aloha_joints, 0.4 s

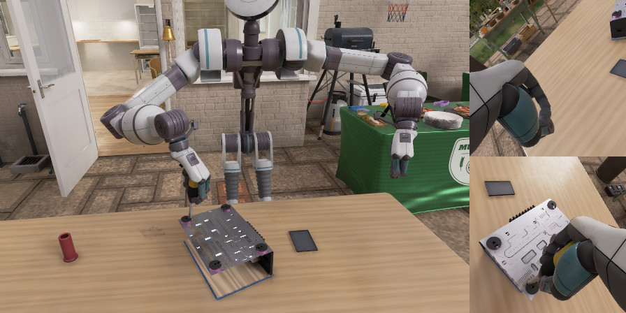R joints 42 54 -34 112 65 -84 0, 574 -289 232, -24 -17 -96, 73 62 -29, 24, tips 21 34 153, 34 76 154, 9 80 153. L joints 60 81 -64 111 75 -44 8, 596 422 253, 0 0 -100, -91 42 0, 0, tips 24 -51 133, 28 -65 135, 9 -54 87. Torso joints 560. Base. Camera 1485 -258 782, -90 11 -42, 13 99 -1
[1.053, 1.407, -1.125, 1.945, 1.307, -0.761, 0.139, 0.00, 0.024, -0.051, 0.133, 0.028, -0.065, 0.135, 0.009, -0.054, 0.087, 0.739, 0.942, -0.596, 1.954, 1.140, -1.471, -0.006, 0.20, 0.021, 0.034, 0.153, 0.034, 0.076, 0.154, 0.009, 0.080, 0.153, 0.560, 0.000, 0.000, 0.000]

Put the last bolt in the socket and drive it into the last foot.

[1.053, 1.407, -1.125, 1.945, 1.307, -0.761, 0.139, 0.00, 0.024, -0.052, 0.132, 0.028, -0.064, 0.134, 0.009, -0.054, 0.087, 0.732, 0.947, -0.591, 1.962, 1.136, -1.457, -0.006, 0.07, 0.024, 0.066, 0.141, 0.032, 0.066, 0.151, 0.008, 0.063, 0.146, 0.560, 0.000, 0.000, 0.000]
